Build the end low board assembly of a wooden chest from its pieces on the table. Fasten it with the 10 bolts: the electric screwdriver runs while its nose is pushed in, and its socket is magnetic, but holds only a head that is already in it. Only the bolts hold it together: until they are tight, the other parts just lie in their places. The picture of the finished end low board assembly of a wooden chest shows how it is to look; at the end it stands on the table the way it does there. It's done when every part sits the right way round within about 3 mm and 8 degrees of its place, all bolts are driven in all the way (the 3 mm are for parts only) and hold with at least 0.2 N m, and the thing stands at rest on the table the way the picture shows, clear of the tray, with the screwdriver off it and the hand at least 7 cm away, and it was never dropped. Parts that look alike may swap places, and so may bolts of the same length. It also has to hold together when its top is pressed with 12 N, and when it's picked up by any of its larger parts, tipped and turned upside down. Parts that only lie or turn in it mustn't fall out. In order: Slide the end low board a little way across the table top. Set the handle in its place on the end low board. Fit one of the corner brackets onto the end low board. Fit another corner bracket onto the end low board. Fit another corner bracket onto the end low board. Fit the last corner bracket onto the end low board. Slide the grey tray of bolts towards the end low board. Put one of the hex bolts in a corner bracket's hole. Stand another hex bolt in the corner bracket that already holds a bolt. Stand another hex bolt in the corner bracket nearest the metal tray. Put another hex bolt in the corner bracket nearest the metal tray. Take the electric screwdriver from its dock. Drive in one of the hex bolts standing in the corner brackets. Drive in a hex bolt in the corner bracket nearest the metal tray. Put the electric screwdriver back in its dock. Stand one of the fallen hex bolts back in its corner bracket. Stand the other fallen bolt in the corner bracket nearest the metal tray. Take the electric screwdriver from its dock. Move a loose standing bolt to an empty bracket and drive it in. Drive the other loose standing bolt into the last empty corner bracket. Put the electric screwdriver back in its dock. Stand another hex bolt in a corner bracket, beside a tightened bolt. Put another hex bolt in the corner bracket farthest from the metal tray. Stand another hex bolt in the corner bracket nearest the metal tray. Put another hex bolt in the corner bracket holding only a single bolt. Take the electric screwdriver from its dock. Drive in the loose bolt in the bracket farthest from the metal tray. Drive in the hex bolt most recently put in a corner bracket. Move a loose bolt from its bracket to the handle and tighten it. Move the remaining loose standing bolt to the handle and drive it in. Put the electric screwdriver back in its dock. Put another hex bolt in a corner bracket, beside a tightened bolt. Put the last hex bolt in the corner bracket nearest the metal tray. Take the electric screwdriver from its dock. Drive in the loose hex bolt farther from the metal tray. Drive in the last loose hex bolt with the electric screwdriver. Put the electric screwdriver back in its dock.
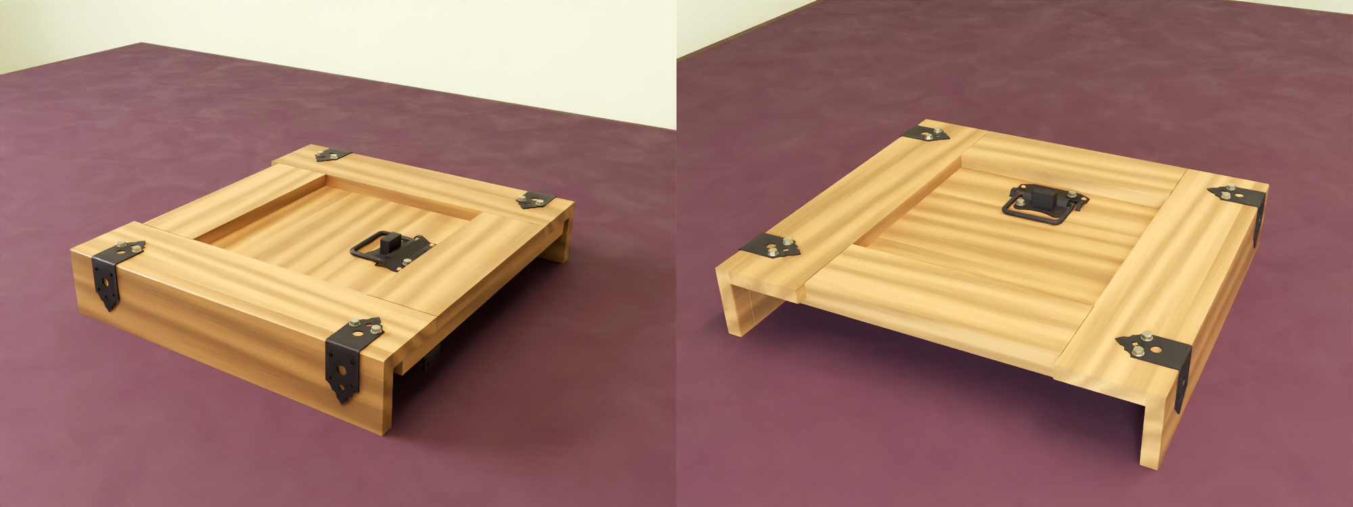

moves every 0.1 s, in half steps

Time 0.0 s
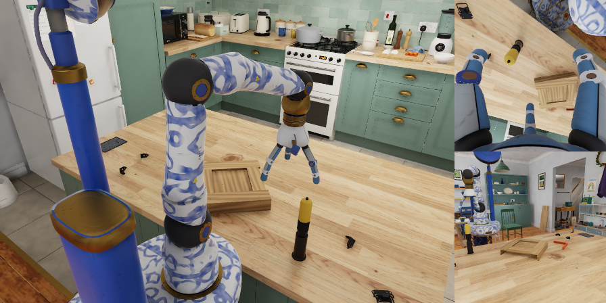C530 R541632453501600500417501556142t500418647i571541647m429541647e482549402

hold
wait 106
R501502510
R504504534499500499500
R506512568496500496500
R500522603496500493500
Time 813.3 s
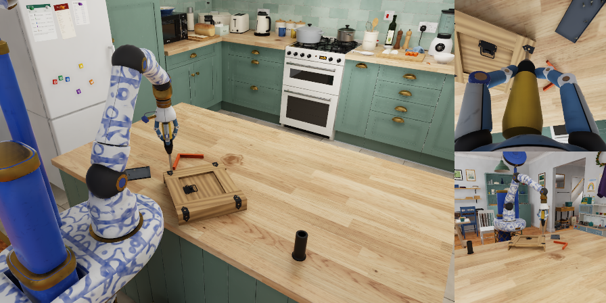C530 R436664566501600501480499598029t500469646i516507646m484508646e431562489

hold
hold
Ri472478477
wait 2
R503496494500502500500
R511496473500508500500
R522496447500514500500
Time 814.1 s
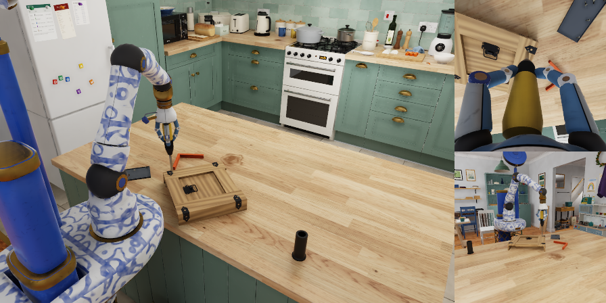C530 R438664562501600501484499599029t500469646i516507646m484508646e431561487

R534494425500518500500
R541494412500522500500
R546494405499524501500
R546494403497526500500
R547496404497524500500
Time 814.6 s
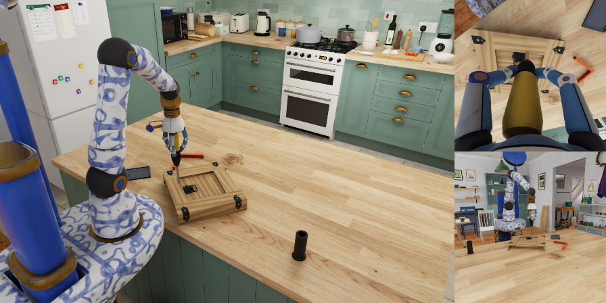C530 R450663538501600502505498600029t500469646i516507646m483508646e428553471

R546498405497524500500
R544498407497524500500m529474474
R542496407497524500500
R540496411499524501500
R537496419499522501500
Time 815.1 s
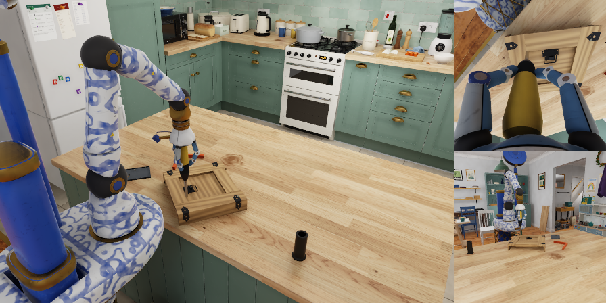C530 R462663514500600502527498596029t500469646i516507646m483508646e424550457

R529498435497516500500
R521498453497512500500
R512498475
R504496493499502499500m530475473
hold
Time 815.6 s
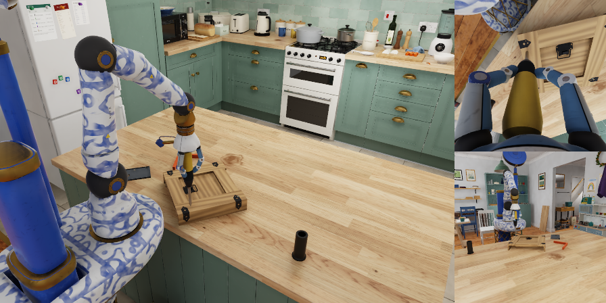C530 R467664505500600501534499594029t500469646i516507646m483508646e422549453

hold
hold
hold
R500498500
hold
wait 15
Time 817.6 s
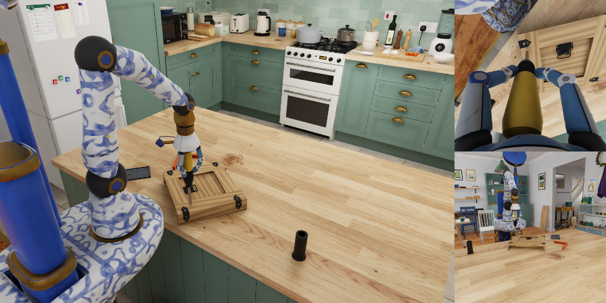C530 R467664505501600501534499594029t500469646i516507646m483508646e422549453

hold
R497498491
R494500479
R493500469
R491500464
R490502466
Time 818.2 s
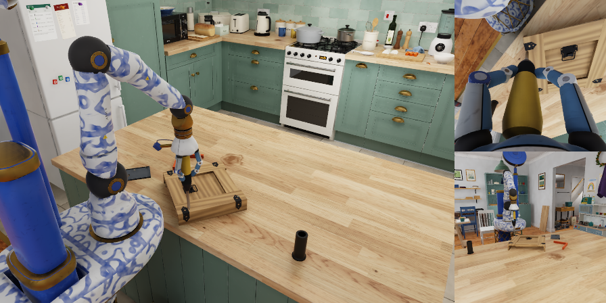C530 R465664500501600501534499594029t500469646i516507646m483508646e419549449

R490502469
R492504477
R496512490
R499516499
R499516501
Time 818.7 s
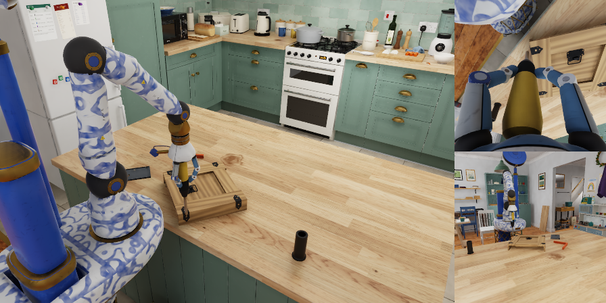C530 R464667495501600501534499594029t500469646i516507646m483508646e418549448

R498512504
R497506506
R497500506
R497498506
R498498507
